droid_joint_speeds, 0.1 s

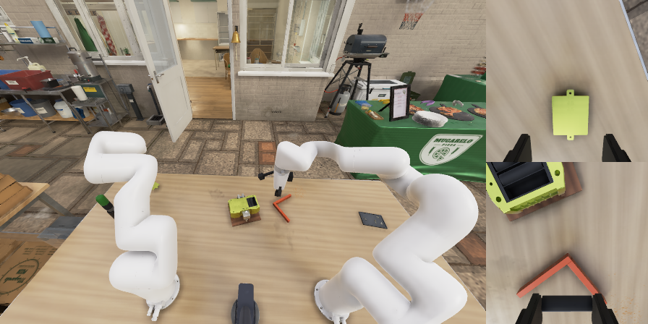R joints 122 -43 -88 124 -48 67 -26, 477 -152 150, 1 -1 -100, 100 -9 1, 47. L joints -2 38 -34 93 24 57 19, 580 624 95, -1 0 -100, 89 -45 -1, 66. Camera -76 4 816, 75 4 -66, 5 -100 0

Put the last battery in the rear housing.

[0.75, -0.12, -0.14, -0.23, -0.10, 0.14, -0.17, 0.58, -0.01, 0.00, 0.00, 0.01, 0.01, -0.02, -0.01, 0.26]
